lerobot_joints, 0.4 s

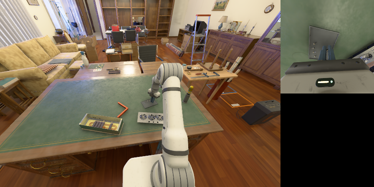R joints 8 46 89 6 54 -138, 631 -56 37, -13 11 -99, -80 -60 4, 6. Torso joints 430. Base. Camera 7 140 709, 74 -9 -66, -12 -99 0
{"j1.pos": 7.5, "j2.pos": 46.1, "j3.pos": 88.6, "j4.pos": 6.1, "j5.pos": 54.0, "j6.pos": -138.2, "grip.pos": 6, "t1.pos": 430.0, "forward.pos": 0.0, "left.pos": 0.0, "turn_left.pos": 0.0}

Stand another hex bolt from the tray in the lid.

{"j1.pos": 8.4, "j2.pos": 48.0, "j3.pos": 85.9, "j4.pos": 11.6, "j5.pos": 61.4, "j6.pos": -114.0, "grip.pos": 5, "t1.pos": 430.0, "forward.pos": -0.1, "left.pos": 0.0, "turn_left.pos": 0.0}
